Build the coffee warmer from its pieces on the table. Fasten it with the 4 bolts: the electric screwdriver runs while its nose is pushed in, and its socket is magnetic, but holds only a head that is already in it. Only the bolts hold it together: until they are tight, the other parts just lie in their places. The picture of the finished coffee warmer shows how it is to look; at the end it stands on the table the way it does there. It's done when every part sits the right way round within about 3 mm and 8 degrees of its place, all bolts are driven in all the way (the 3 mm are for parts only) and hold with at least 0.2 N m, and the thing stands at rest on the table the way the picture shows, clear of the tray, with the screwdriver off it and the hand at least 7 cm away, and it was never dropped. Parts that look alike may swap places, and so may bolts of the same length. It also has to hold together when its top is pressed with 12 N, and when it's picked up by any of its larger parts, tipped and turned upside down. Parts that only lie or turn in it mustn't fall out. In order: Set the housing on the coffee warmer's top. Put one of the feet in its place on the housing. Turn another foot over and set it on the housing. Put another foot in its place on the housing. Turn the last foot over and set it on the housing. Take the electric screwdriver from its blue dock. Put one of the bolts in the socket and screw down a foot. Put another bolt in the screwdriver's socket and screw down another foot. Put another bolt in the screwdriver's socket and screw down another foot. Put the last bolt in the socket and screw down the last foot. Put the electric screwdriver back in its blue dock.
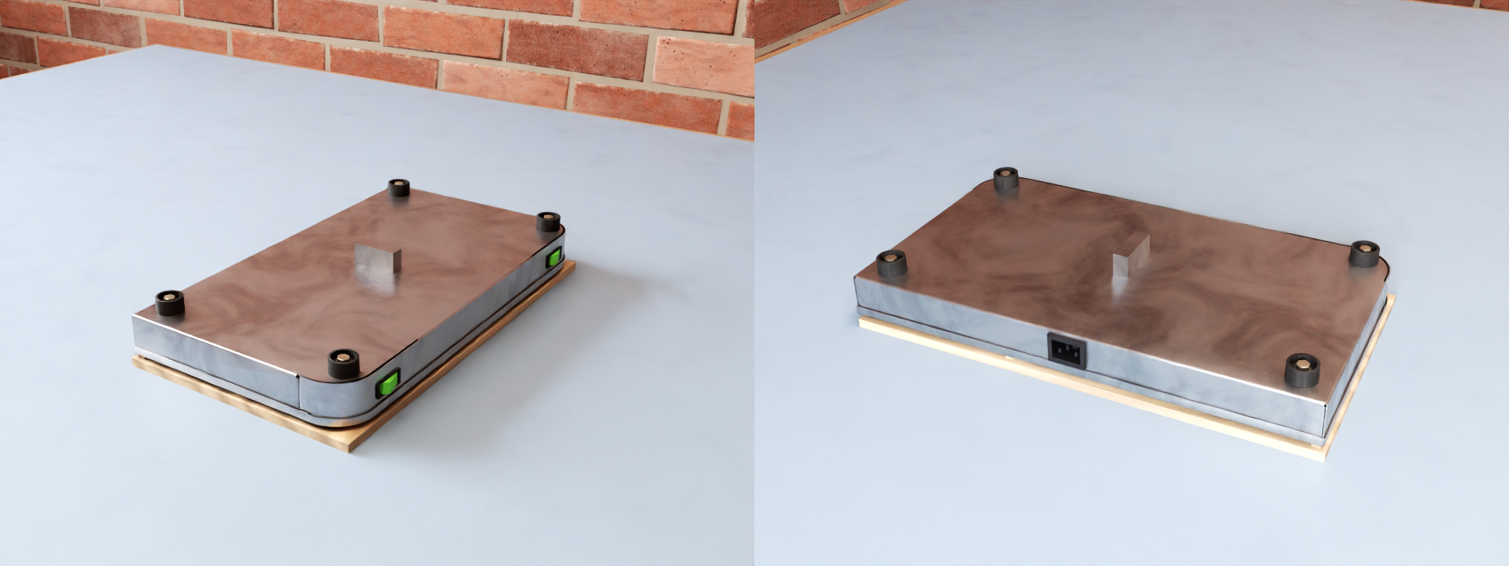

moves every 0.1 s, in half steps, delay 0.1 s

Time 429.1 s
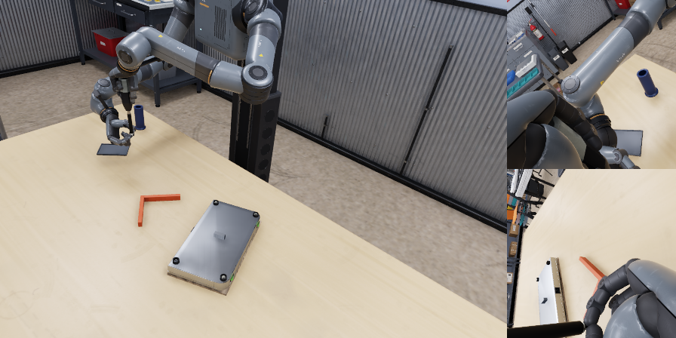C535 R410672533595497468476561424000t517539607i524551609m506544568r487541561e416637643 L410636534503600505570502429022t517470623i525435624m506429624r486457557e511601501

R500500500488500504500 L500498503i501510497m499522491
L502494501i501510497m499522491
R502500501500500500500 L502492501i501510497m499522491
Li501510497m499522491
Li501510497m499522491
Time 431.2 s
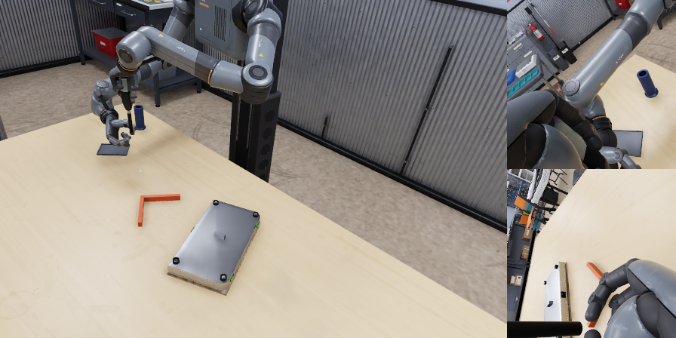C535 R410672533595497468475554420002t517533607i525559609m506544570r487541563e416637643 L410636534503600505570502429022t517470623i525435624m506429624r486457557e511601501

R499500502m500500503r500500502 L500494500i501510497m499522491
R484504509 L503482495499498502500i501510497m499522491
R466508517502502504500 L509470484499494502500i501510497m499522491
R448506539506502512500r500500501 L523480457500482500500i501510497m499522491
R439500560509502521500 L537498430500470500500i501510497m499522491e563480493
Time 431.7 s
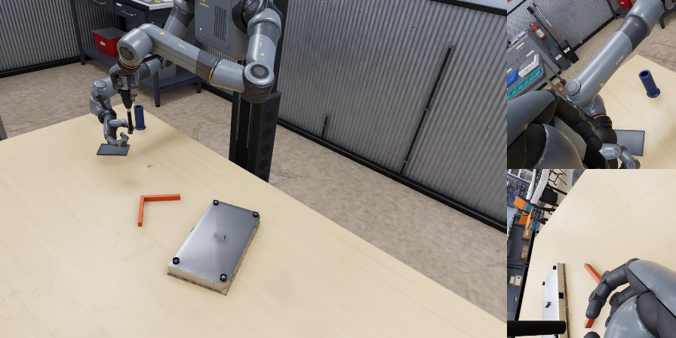C535 R408672534595497468474554420004t517531607i525561609m506544575r487540566e414636643 L411633533502600505571502429022t517470623i525435624m506429624r486457557e513600500

R440492575513504526500 L543510418500466500500i501510497m499522491
R447486583515504530500i500499500e477488584 L545510415500464500500i501510497m499522491
R447486585514504532500t501501500 L545510415500464500500i501510497m499522491
R446488584514504532500 L544510413500464500500i501510497m499522491
R446490584514502532500 L545510412500464500500i501510497m499522491
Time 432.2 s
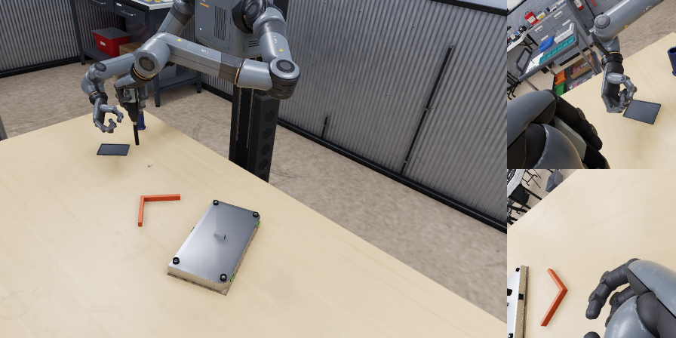C535 R391672554590525466457555428004t517532607i525560609m506544575r487540567e409633662 L422634511501600506589502455022t517470623i525435624m506429624r486457557e531595500

R447490583516502533500 L545510412500464500500i501510497m499522491
R449490584516504533500 L545510412498464499500i501510497m499522491
R449490584515504530500 L545510415498464499500i501510497m499522491
R451490583515502530500 L544510413500466500500i501510497m499522491
R450490582516502533500 L544512413500466500500i501510497m499522491e529478508
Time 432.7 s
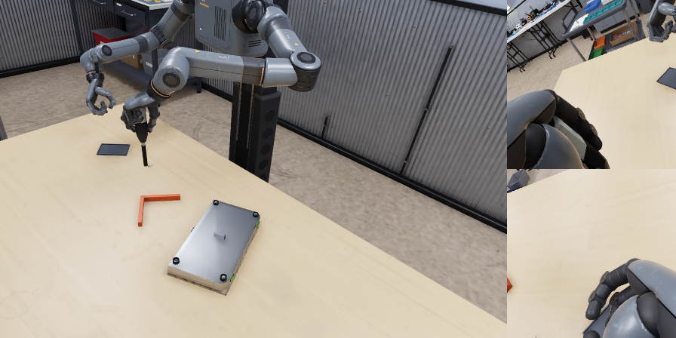C535 R378671574578553468440549437003t518532607i525560609m506544575r487540567e407627681 L432637489499600506599502484022t517470623i525435624m506429624r486457557e544589503

R450490582516504533500 L542512412498464499500i501510497m499522491
R449488579514504532500 L543510415497464500500i501510497
R451490580514504532500 L543510415499464502500i501509497
R451492580517504531500 L544508413500464500500i501509497
R450492582517504531500 L544510413500464500500i501509497
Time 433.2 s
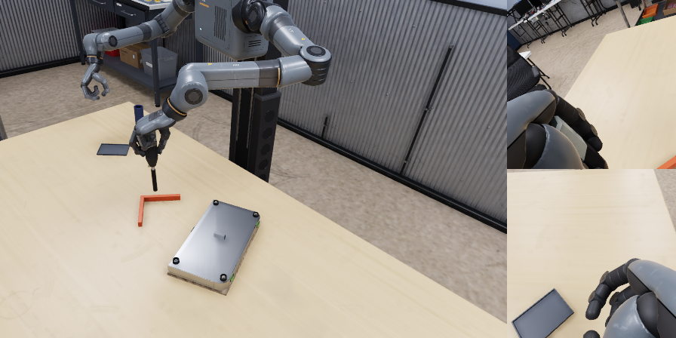C535 R362668598555580475424536446003t518532607i525560609m506544575r487540567e409618696 L445641464497600505598502520022t517470623i525436624m506429624r486457557e550586505

R450490582514504532500t500499500 L544514413498464499500i501509497
R451492583516504533500t500501500 L541520417498464499500i501509497
R450492582516504533500 L539526420497464500500i501509497
R450492582516504533500t500501500 L537536423497464500500i501509497
R451492580515504530500 L533544428500464500500i501509497
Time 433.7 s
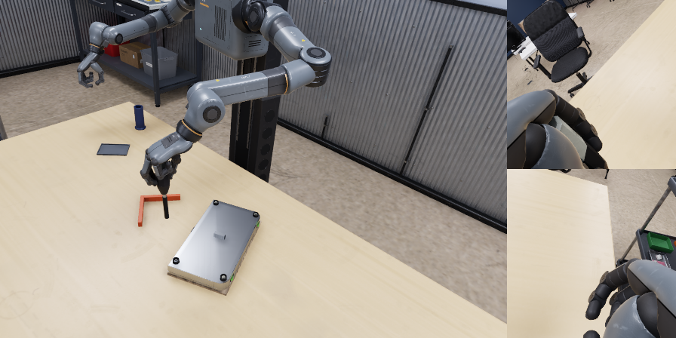C535 R347667621527595487413518454003t518533607i525560609m506544575r487540567e414610708 L457647441495600504586502552022t517470623i525436623m506429624r486457556e550587505

R454494575515504530500 L529550437500466500500i501509497
R458496566513504526500 L525548447497470500500i501509497
R469498551509502521500 L518538461497478500500t503468486i501509497
R479498534507502515500 L512526476498486499500i501509497m499523490
R490500518 L504510491i501509498
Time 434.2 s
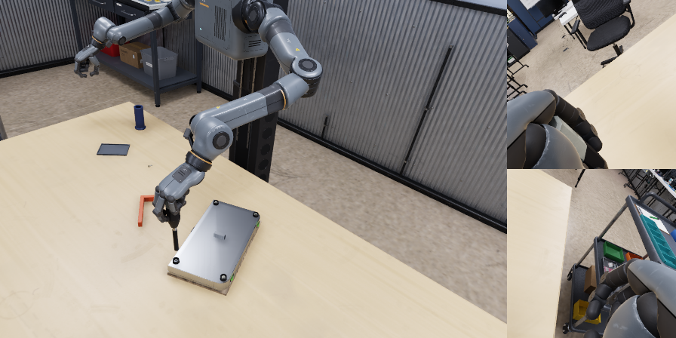C535 R336665638503600498410502457002t518533607i525560609m506544575r487540567e420606713 L464658425494600503569502573021t517470623i525436623m506429624r486457557e545596505

Li501509498
Li501509497
Li501509497
L500498500i501509497
Li501509497
Li501509497
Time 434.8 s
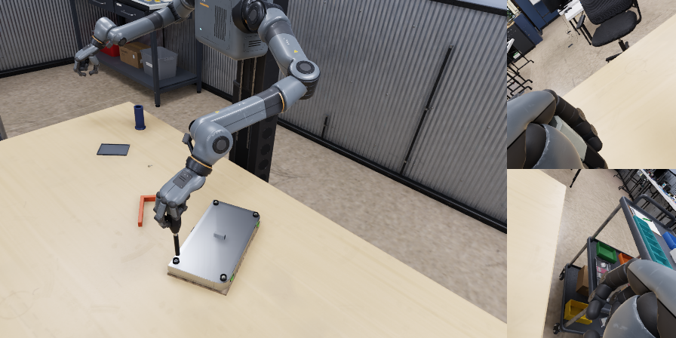C535 R334665642499600500409499458002t518533607i525560609m506544575r487540567e421606714 L465661423495600502566502575021t517470623i525436623m506429624r486457556e544597505

Li501509497
Li501509497
Li501509497
Li501509497
Li501509498
Li501509498
Li501509497
Li501509497
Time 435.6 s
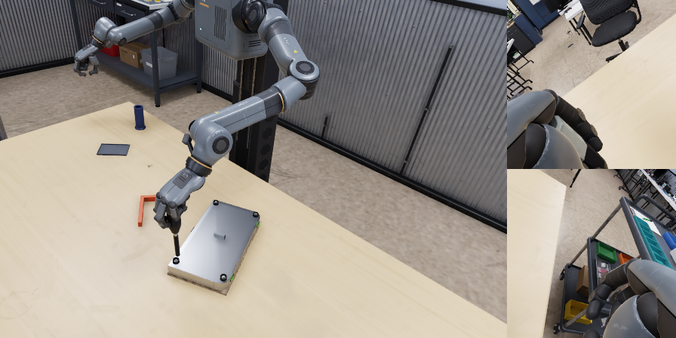C535 R334665642499600500409499458002t518533607i525560609m506544575r487540567e421606714 L465661423495600502566502575021t517470623i525436624m506429624r486457556e544597505

Li501509497
Li501509497
Li501509497
Li501508497
Li501508497
Li501509498
Li501509498
Lt502468486i501509498
Li501509497
Li501509497
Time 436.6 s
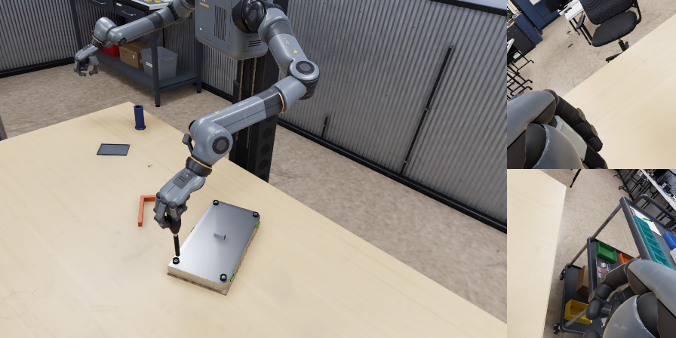C535 R334665642499600500409499458002t518533607i525560609m506544575r487540567e421606714 L465661423495600502566502575021t517470623i525436624m506429624r486457557e544597505

Li501509497
Li501508498
Li501508498
Li501508498
Lt503468486i501508497
Li501508497
Li501508497
Li501508498
Li501508498
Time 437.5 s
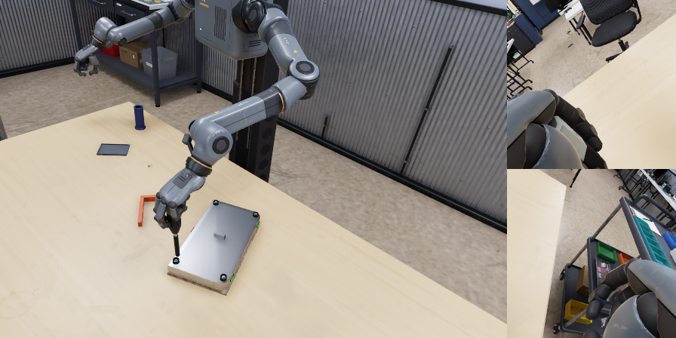C535 R334665642499600500409499458002t518533607i525560609m506544575r487540567e421606714 L465661423495600502566502575021t517470623i525436624m506429624r486457557e544597505

Li501508498
Li501508498
Li501508498
Li501508498
Li501508497
Li501508497
Li501508498
Li501508498
Li501508498
Lt504468486i501508497
Li501508497
Li501508498
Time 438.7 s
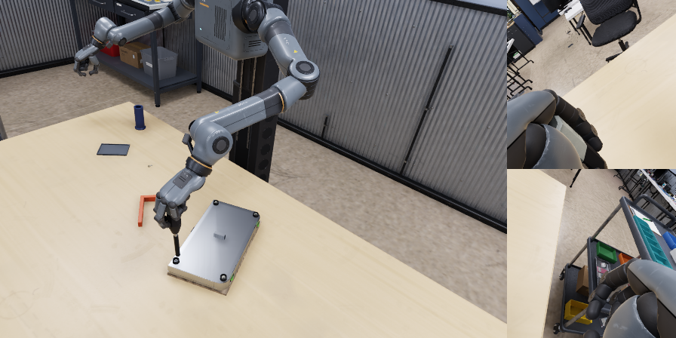C535 R334665642499600500409499458002t518533607i525560609m506544575r487540567e421606714 L465661423495600502566502575021t517470623i525436624m506429624r486457557e544597505

Li501508498
Li501508498
Li501509497
Li501509497
Li501509498
Li501508498
Li501508498
Lt503468486i501509497
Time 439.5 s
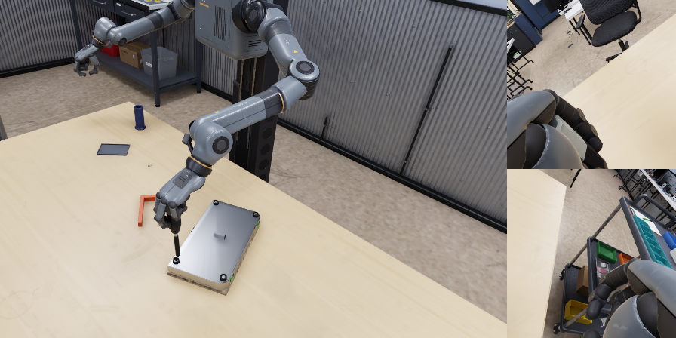C535 R334665642499600500409499458002t518533607i525560609m506544575r487540567e421606714 L465661423495600502566502575021t517470623i525436624m506429624r486457557e544597505

Li501509497
Li501508497
Li501508497
Li501508498
Li501508498
Li501508498
Li501509497
Li501509497
Li501508497
Li501508498
Li501508498
Li501508498
Li501509497
Li501508497
Li501508497
Li501508498
Li501508498
Li501508498
Li501508498
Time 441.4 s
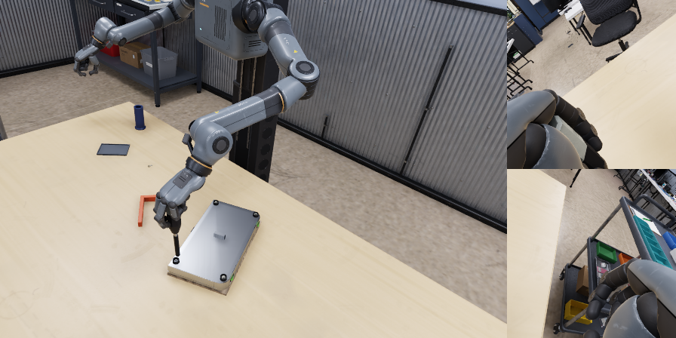C535 R334665642499600500409499458002t518533607i525560609m506544575r487540567e421606714 L465661423495600502566502575021t517470623i525435623m506429624r486457557e544597505

Li501508498
Li501508497
Li501508497
Li501508497
Li501508498
Li501508498
Li501508498
Li501508498
Li501508498
Li501508497
Li501508497
Li501508497
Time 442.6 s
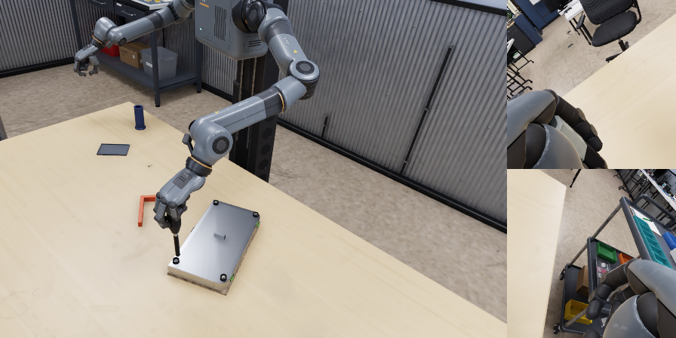C535 R334665642499600500409499458002t518533607i525560609m506544575r487540567e421606714 L465661423495600502566502575021t517470623i525436624m506429624r486457557e544597505

Li501508498m500524489
Li501508498
Li501508498
Li501508498
Li501508498
Li501508498
Li501508497
Lt502468486i501508497
Li501508497
Li501508498
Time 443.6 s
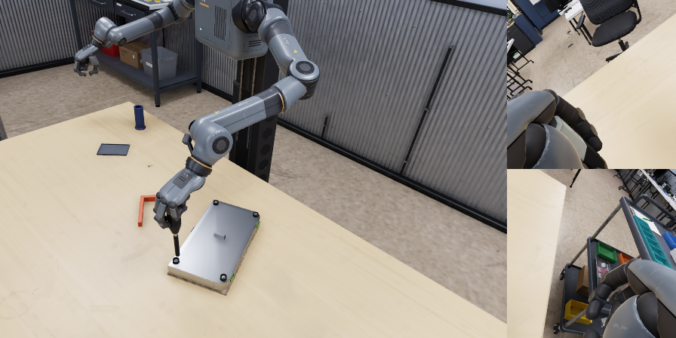C535 R334665642499600500409499458002t518533607i525560609m506544575r487540567e421606714 L465661423495600502566502575021t517470623i525436623m506429624r486457557e544597505

Li501508498
Li501508498
Li501508498
Lt503468486i501508498
Li501508498
Li501508498
Li501508497
Li501508497
Li501508498
Li501508498
Li501508498
Li501508498
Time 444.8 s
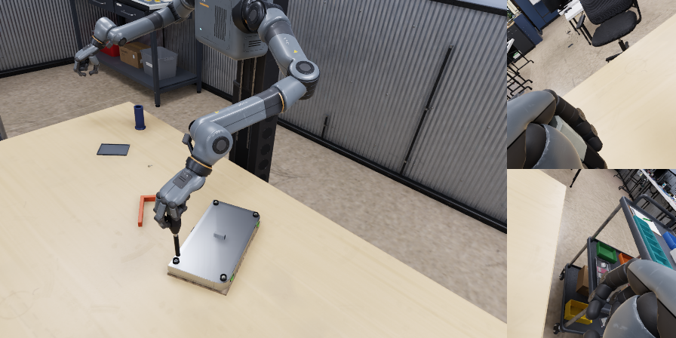C535 R334665642499600500409499458002t518533607i525560609m506544575r487540567e421606714 L465661423495600502566502575021t516470623i525436624m506429624r486457557e544597505

Li501508498
Li501508497
Lt504468486i501508497
Li501508498
Li501508498
Li501508498
Li501508497
Li501508497
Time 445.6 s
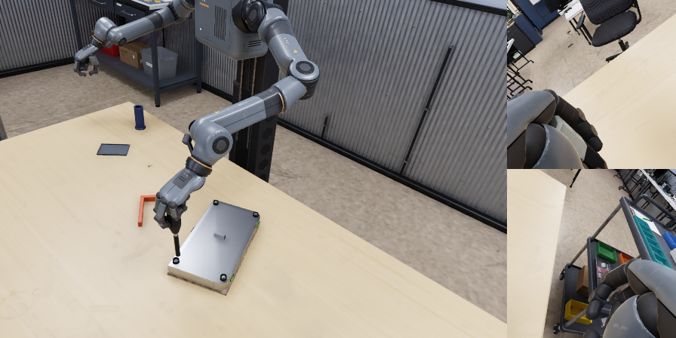C535 R334665642499600500409499458002t518533607i525560609m506544575r487540567e421606714 L465661423495600502566502575021t517470623i525436624m506429624r486457557e544597505

Li501508498
Li501508498
Li501508498
Li501508498
Li501508498
Li501508497
Li501508497
Li501508498
Li501508498
Li501508498
Li501508498
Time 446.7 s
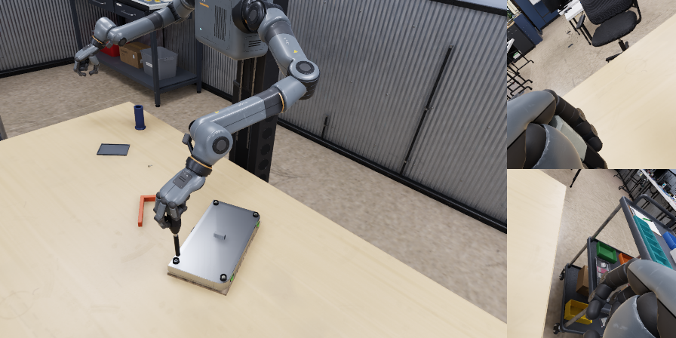C535 R334665642499600500409499458002t518533607i525560609m506544575r487540567e421606714 L465661423495600502566502575021t517470623i525436624m506429624r486457557e544597505

Li501508498
Li501508498
Li501508497
Li501508497
Li501508498
Li501508498
Li501508498
Li501508498
Li501508498
Li501508498
Li501508497
Li501508497
Li501508498
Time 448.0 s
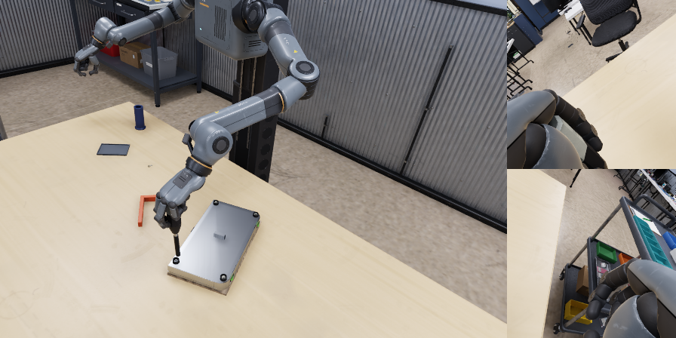C535 R334665642499600500409499458002t518533607i525560609m506544575r487540567e421606714 L465661423495600502566502575021t517470623i525436624m506429624r486457557e544597505

Li501508498
Li501508498
Li501508498
Li501508498
Li501508498
Li501508498
Li501508498
Li501508497
Li501508497
Li501508498
Li501508498
Li501508498
Li501508498
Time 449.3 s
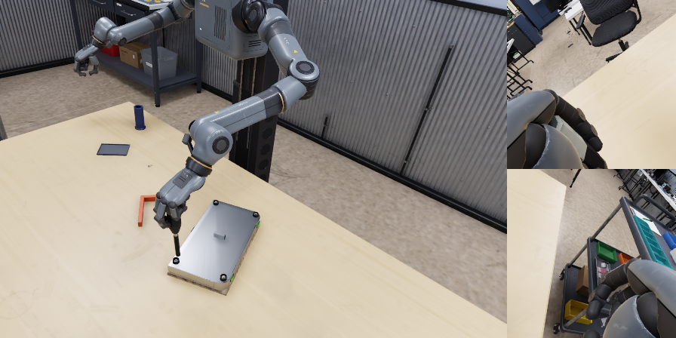C535 R334665642499600500409499458002t518533607i525560609m506544575r487540567e421606714 L465661423495600502566502575021t517470623i525436624m506429624r486457557e544597505

Li501508498
Li501508498
Li501508498
Lt503468487i501508498
Li501508497
Li501508497
Lt503468486i501508497
Li501508498
Li501508498
Li501508498
Li501508498
Li501508498
Li501508498
Li501508497
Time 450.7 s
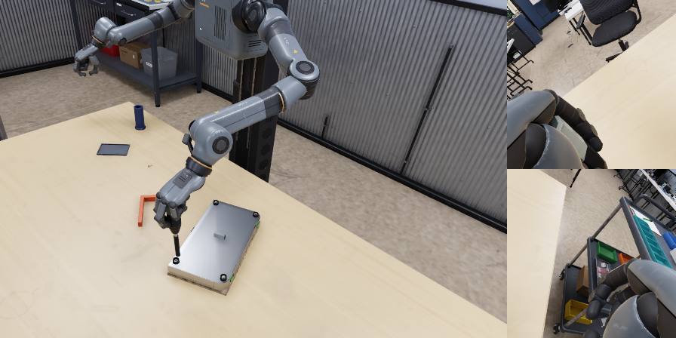C535 R334665642499600500409499458002t518533607i525560609m506544575r487540567e421606714 L465661423495600502566502575021t517470623i525436624m506429624r486457556e544597505

Li501508497
Li501508498
Li501508498
Li501508498
Li501508498
Li501508498
Li501508498
Li501508497
Li501508497
Li501508498
Li501508498
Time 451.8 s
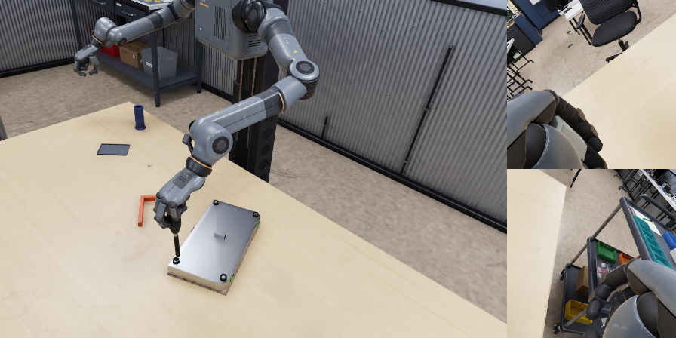C535 R334665642499600500409499458002t518533607i525560609m506544575r487540567e421606714 L465661423495600502566502575021t517470623i525436624m506429624r486457556e544597505

Li501508498
Li501508498
Li501508498
L499492504i501508498
L496480517500504500500i501508497
L491466530500508500500i501508497
L482450551500514500500i501508498e530462502
L477440567500520500500i501507498
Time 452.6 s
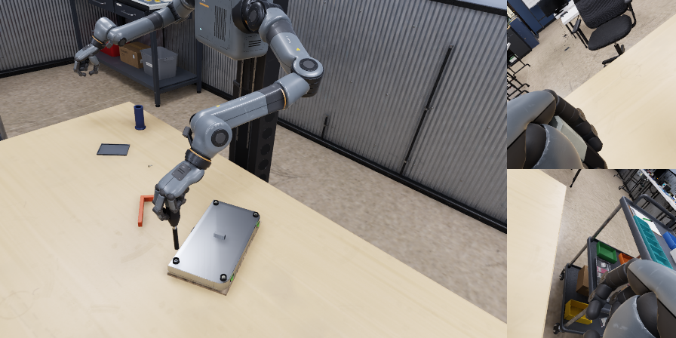C535 R334665642499600500409499458002t518533607i525560609m506544575r487540567e421606714 L463656427495600502569502573021t517470623i525436623m506429624r486457556e547595505

L474442579500522500500i501508498
L471454587502522501500i501508498
L469466593502522501500i501508498
L467476596502524501500i501508498
L465486598502522501500i501508497
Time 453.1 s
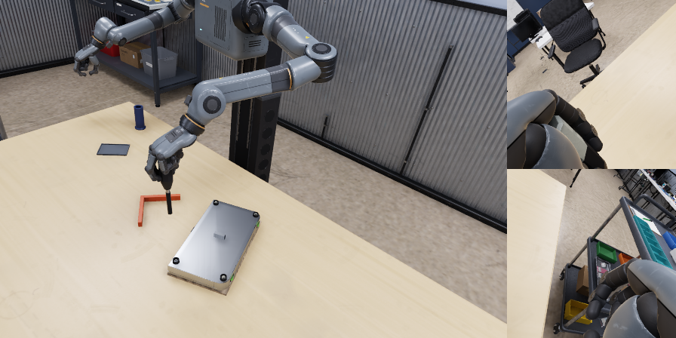C535 R334665642499600500409499458002t518533607i525560609m506544575r487540567e421606714 L457645447495600503581503559021t517470623i525436624m506429624r486457556e555584507

L464492597503522500500i501508497
L464498597501522498500i501507498
L461498594500522500500i501507498
L458498595502520501500i501507498
L455496593502520501500i501508498
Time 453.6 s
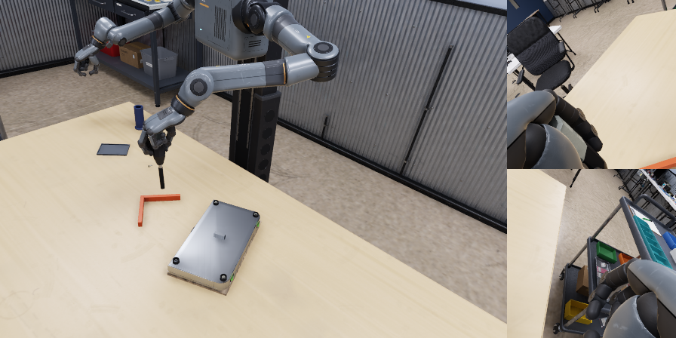C535 R334665642499600500409499458002t518533607i525560609m506544575r487540567e421606714 L446644475496600505592502540021t517470623i525436624m506429624r486457556e557584508

L453498592502522501500i501508498
L448498591502522501500i501508498
L445496589500522500500i501508498
L443496585500522500500i501508498
L442496586502522501500i501508498
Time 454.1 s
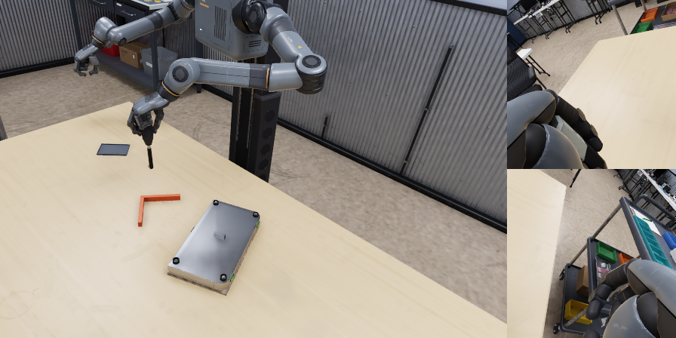C535 R334665642499600500409499458002t518533607i525560609m506544575r487540567e421606714 L434644497497600506597502523021t517470623i525436624m506429624r486457556e549593506

L445496589502520501500i501508498
L451496590502520501500i501508498
L455498593500522503500i501508498
L459498593499522502500i501508497
L463498594500522500500i501508497
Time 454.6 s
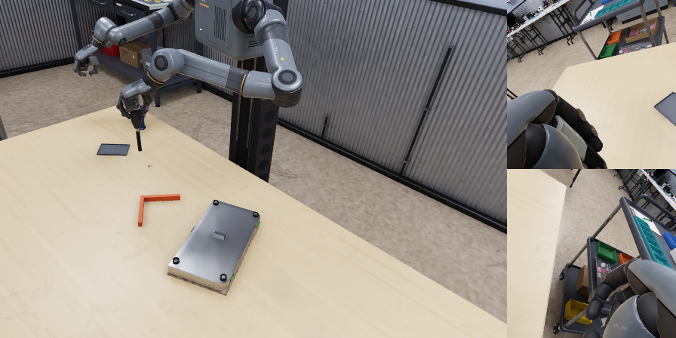C535 R334665642499600500409499458002t518533607i525560609m506544575r487540567e421606714 L418644524497600507600503501021t517470623i525436624m506429624r486457556e534603504

L465496595502522501500i501507498
L468496597502522501500i501507498
L474498599502520501500i501507498
L479498600502520501500i501508498
L482498599500522500500i501508498
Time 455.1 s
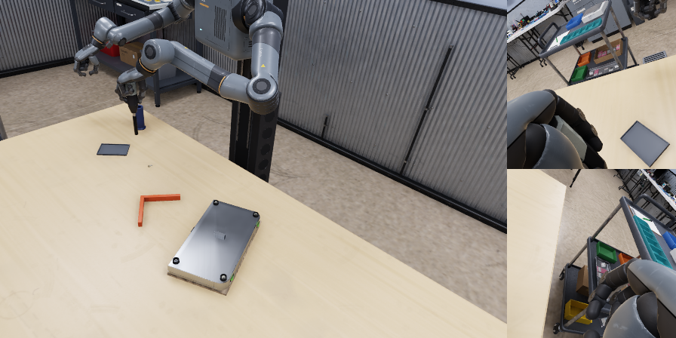C535 R333665642499600500409499458002t518533607i525560609m506544575r487540567e421606714 L410644547499600508599502483021t517470623i525436624m506429624r486457556e518611506

L480498601500522500500i501508498
L479498600502520501500i501508498
L476498600502520501500i501508498
L477496599502522501500i501508498
L477496599500522500500i501507498
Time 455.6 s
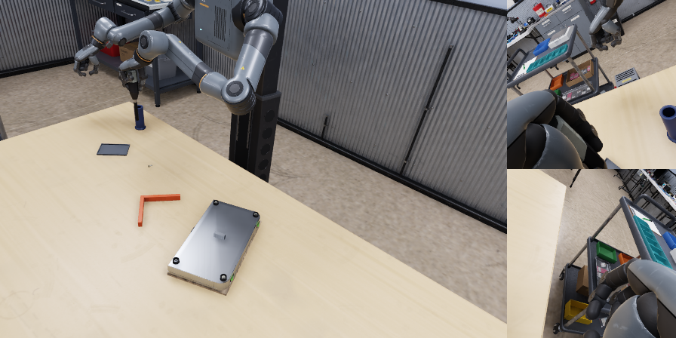C535 R334665642499600500409499458002t518533607i525560609m506544575r487540567e421606714 L404644577501600508593502463021t517470623i525436624m506429624r486457556e500617512

L476498600500520500500i501507498
L476498600502520501500i501508498
L474496599502522501500i501508498
L475496598502522501500i501508498
L478496590502520501500i501507498
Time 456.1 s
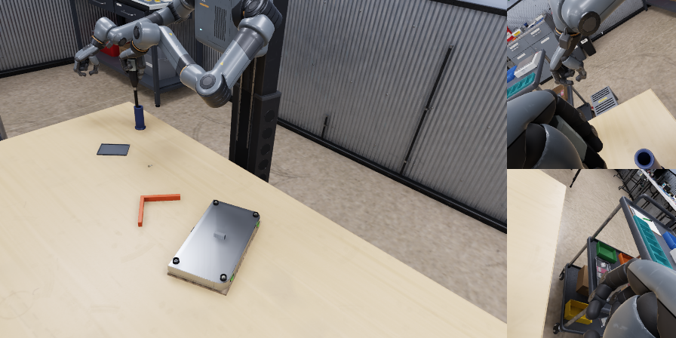C535 R333665642499600500409499458002t518533607i525560609m506544575r487540567e421606714 L398644601503600509584502446021t517470623i525436624m506429624r486457556e480618523

L484500579502516501500i501507497
L489510551502512501500i501507497
L496518524502508501500i501507498
L498512506502504501500i501507498
Li501507498
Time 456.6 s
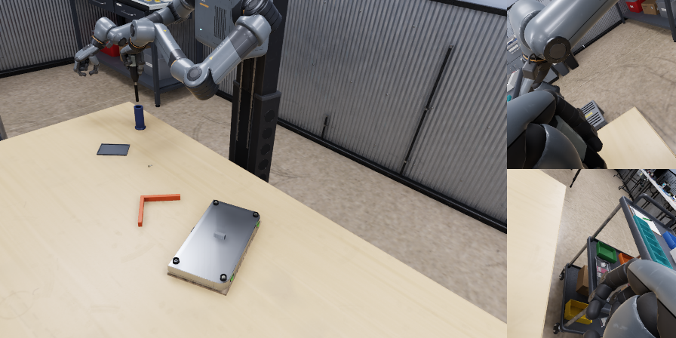C535 R333665642499600500409499458002t518533607i525560609m506544575r487540567e421606714 L394647619504600509576503435021t517470623i525436624m506429624r486457556e470617533

Li501508498
Li501508498
Li501508498
Li501507498
Li501507498
Li501507498
Li501507498
Lt503469487i501508498
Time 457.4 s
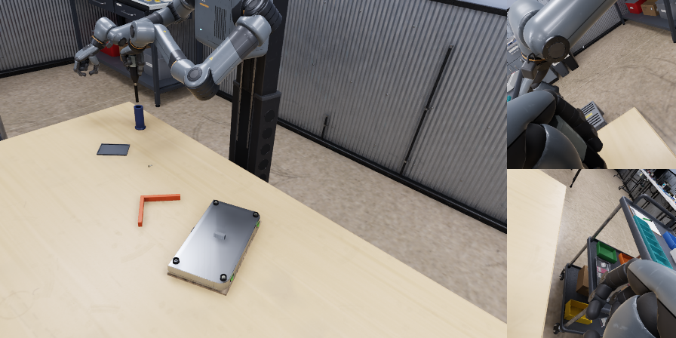C535 R333665642499600500409499458002t518533607i525560609m506544575r487540567e421606714 L394647618504600509576503435021t517470623i525436624m506429624r486457556e470617533

Li501508498
Li501507498
Li501507498
Li501507498
Li501507498
L501506498502500501500i501507498
L502520497i501507498
L503536495504500501500i501508498
L504548498i501508498
L503554500i501507498
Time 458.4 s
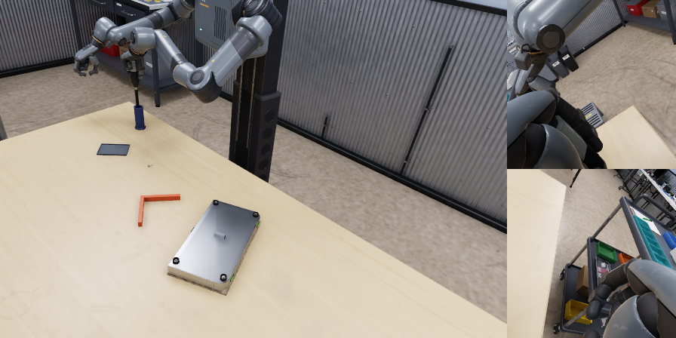C535 R333665642499600500409499458002t518533607i525560609m506544575r487540567e421606714 L394651618504599511576504435021t517470623i525436624m506429624r486457556e472619533

L500556500i501507498
L500556500i501507498
L500556500i501507498
L503550500i501507497
L503538500i501507497
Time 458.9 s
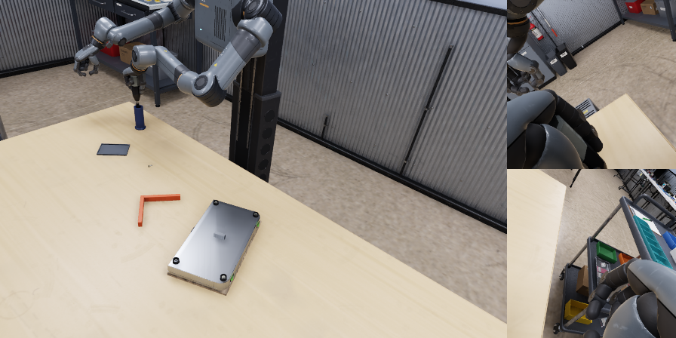C535 R333665642499600500409499458002t518533607i525560609m506544575r487540567e421606714 L394668618504599512576505435021t517470623i525436624m506429624r486457556e476623535

L503522500i501507498
L500506500i501507498
Li501507498
Li501508498
Li501508498
L501498498i501507498
L501502498i501507498
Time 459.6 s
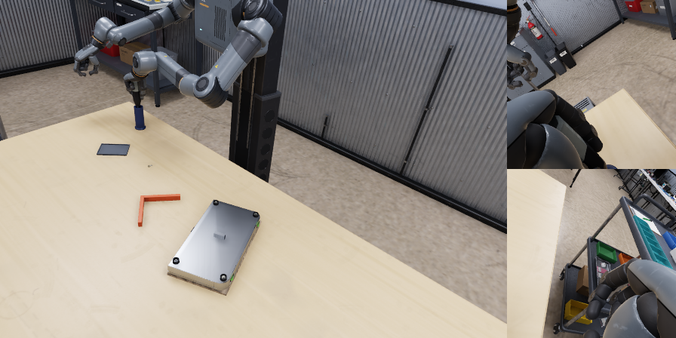C535 R333665642499600500409499458002t518533607i525560609m506544575r487540567e421606714 L394673618503599512576505435021t517470623i525436624m506429624r486457556e477625536

L500506500i501507498
L500506500i501507498
L500506500i501507498
L500508500i501507498
L502508501i501507498
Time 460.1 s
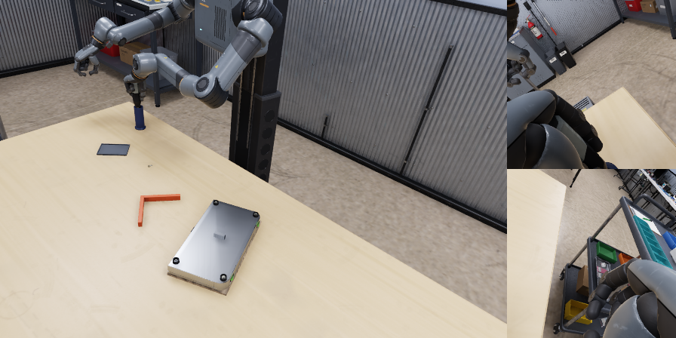C535 R333665642499600500409499458002t518533607i525560609m506544575r487540567e421606714 L394675618504599512576505435021t517470623i525436624m506429624r486457556e477625536

L503506500i501507498
L501506498t502469487i501507498
L498508499i501507498
L500498500i501507498
Li501507498
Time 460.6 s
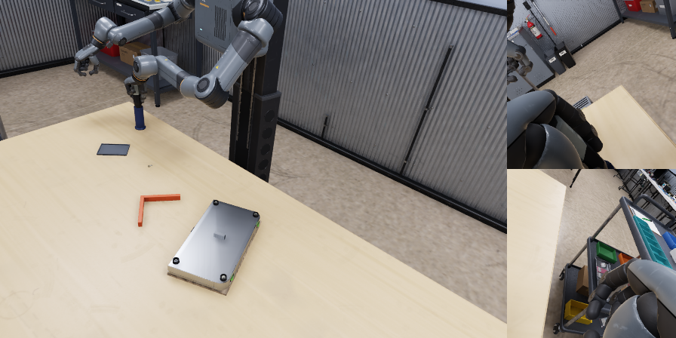C535 R334665642499600500409499458002t518533607i525560609m506544575r487540567e421606714 L394677618504599512576505435021t517470623i525436624m506429624r486457556e478626537

Li501507498
Li501507498
Li501507498
Li501507498
Li501507498
L498500499t502473489i500506498m499521491
Lt501488497i500503499m499509497
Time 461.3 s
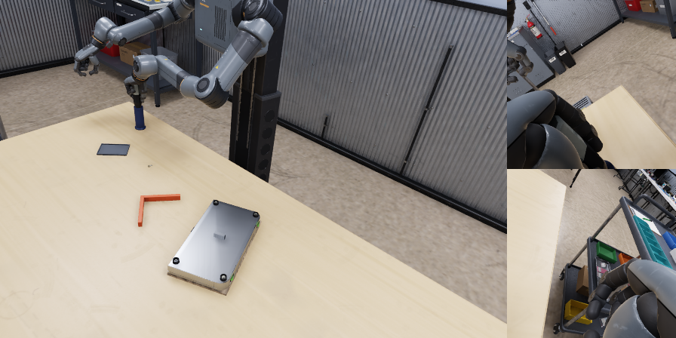C535 R334665642499600500409499458002t518533607i525560609m506544575r487540567e421606714 L394676618504599512576505435021t517470623i525436624m506429624r486457556e478626537

Lt500501500i500499500m500500501
Li500499500m500499500
Lt499501500i500498500m500498500
Lt499501499i500498500m500498499
Lt499504499i500496500m500496499
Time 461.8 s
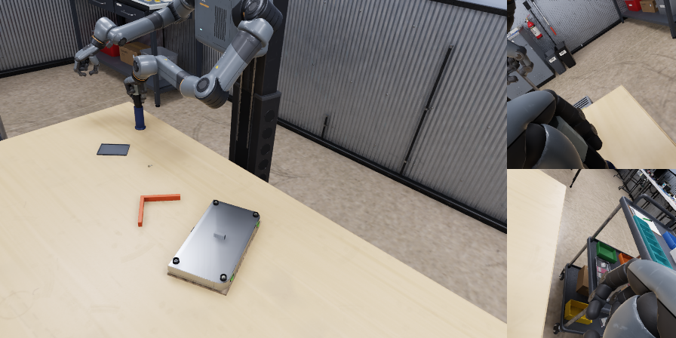C535 R334665642499600500409499458002t518533607i525560609m506544575r487540567e421606714 L394676618503599512576505435027t517473623i525434624m506426625r486457557e478626537

Lt500513500i501489501m500491500r500500504
Lt500517500i501486500m500488500r500503507
Lt500512500i501489500m500493500
Lt500505500m500498500r500501505
Lm500503500r500500504
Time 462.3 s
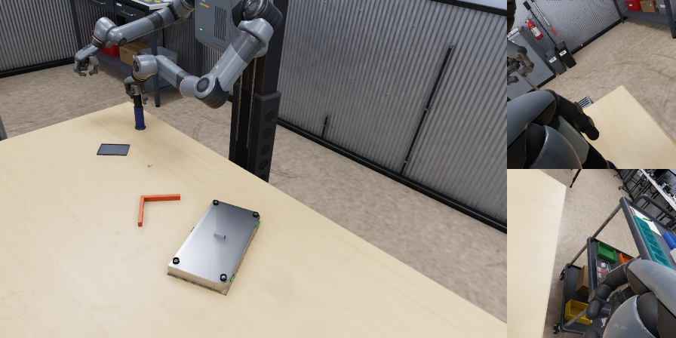C535 R334665642499600500409499458002t518533607i525560609m506544575r487540567e421606714 L394676618503599512576505435054t517488623i527420624m506415624r487460563e478626537

hold
L500488500
L500472500
L500452500
L501440498
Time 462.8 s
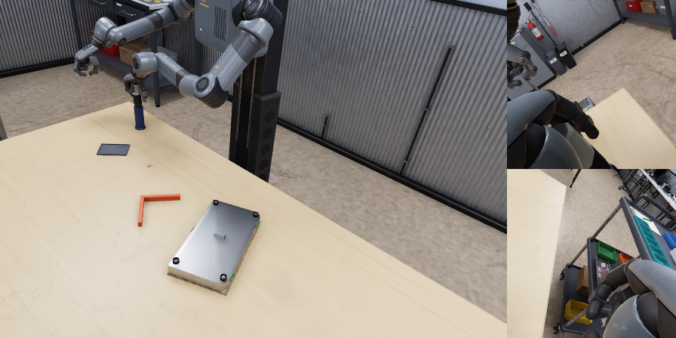C535 R334665642499600500409499458002t518533607i525560609m506544575r487540567e421606714 L394673618503599512576505435055t517489623i527418624m506418624r487460566e477625536

L500432500
L502432501
L500434500
L500438500
L500452500
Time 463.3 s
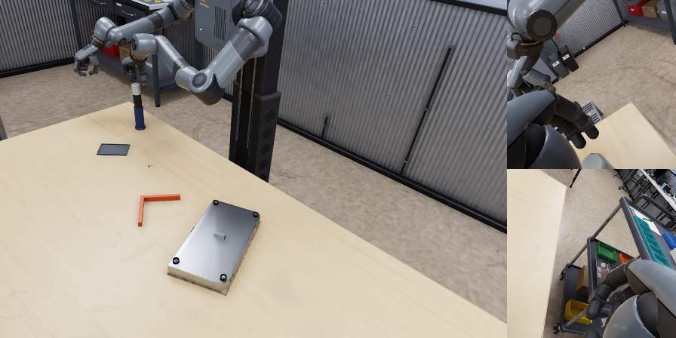C535 R334665642499600500409499458002t518533607i525560609m506544575r487540567e421606714 L394655618503599512576505435054t517489623i527418624m506418624r487460566e474621533

L500466500
L502482501
hold
hold
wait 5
L498500499497496500500
